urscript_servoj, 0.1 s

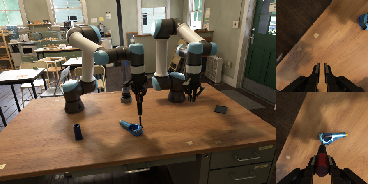R joints 35 18 85 103 90 95, 484 46 236, 1 1 -100, -87 -50 -1, 27. L joints -5 1 106 107 90 -52, 554 334 231, 1 0 -100, -72 -69 -1, 12. Camera 1472 -83 659, -92 12 -37, 14 99 -4
servoj([0.6173, 0.3209, 1.4835, 1.8054, 1.5702, 1.6642]) # right
rq_move(173) # right
servoj([-0.0959, 0.0188, 1.8545, 1.8735, 1.5697, -0.9045]) # left
rq_move(219) # left

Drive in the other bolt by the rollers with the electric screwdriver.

servoj([0.6199, 0.3275, 1.4745, 1.8032, 1.5711, 1.6668]) # right
rq_move(254) # right
